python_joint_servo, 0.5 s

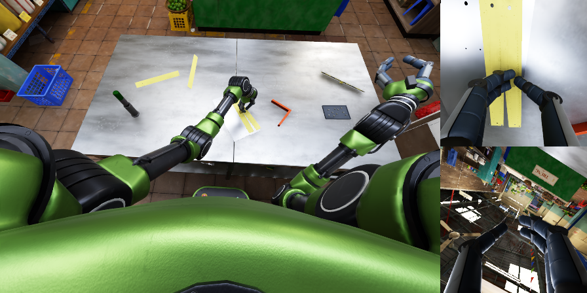R joints 40 2 136 -10 -28 -111, 528 -518 1212, 98 -18 -2, 14 81 -56, 19, tips 0 -19 146, 12 17 147, -12 17 147. L joints -28 35 57 26 -60 137, 636 -116 787, 0 0 -100, 44 -90 0, 0, tips 0 9 145, 12 -6 146, -12 -9 146. Torso joints 580. Base. Camera 89 2 1559, 36 2 -93, 6 -100 0
right.servo_j([0.697, 0.035, 2.374, -0.175, -0.486, -1.939])
right.gripper.move(0.019)
right.move_thumb(0.000, -0.019, 0.146)
right.move_index(0.012, 0.017, 0.147)
right.move_middle(-0.012, 0.017, 0.147)
left.servo_j([-0.481, 0.611, 0.996, 0.448, -1.056, 2.396])
left.gripper.move(0.000)
left.move_thumb(0.000, 0.009, 0.145)
left.move_index(0.012, -0.006, 0.146)
left.move_middle(-0.012, -0.009, 0.146)
torso.move(0.580)
base.move(0.000, 0.000, 0.000)

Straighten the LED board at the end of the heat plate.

right.servo_j([0.697, 0.036, 2.374, -0.175, -0.487, -1.939])
right.move_middle(-0.012, 0.018, 0.147)
left.servo_j([-0.482, 0.608, 0.997, 0.447, -1.053, 2.397])
left.gripper.move(0.018)
left.move_thumb(0.000, 0.019, 0.146)
left.move_index(0.012, -0.018, 0.147)
left.move_middle(-0.012, -0.018, 0.147)
